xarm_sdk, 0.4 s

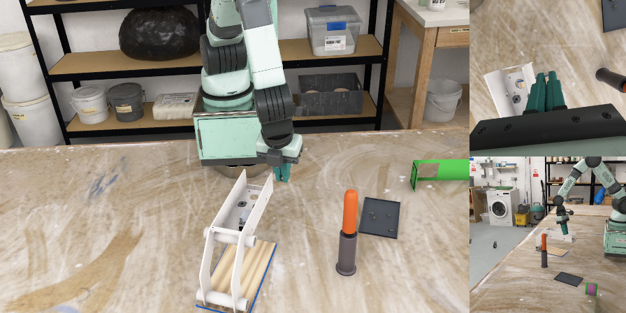R 364 119 959, -24 8 -97, 34 94 -1, 6. Camera 1247 88 1579, -84 -8 -54, -4 100 -8
arm.set_servo_cartesian([364.0, 119.0, 959.1, -179.4, -14.8, 160.0])
arm.set_gripper_position(56)

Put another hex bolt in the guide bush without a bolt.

arm.set_servo_cartesian([374.5, 82.5, 973.1, -179.3, -8.1, 130.9])
arm.set_gripper_position(2)
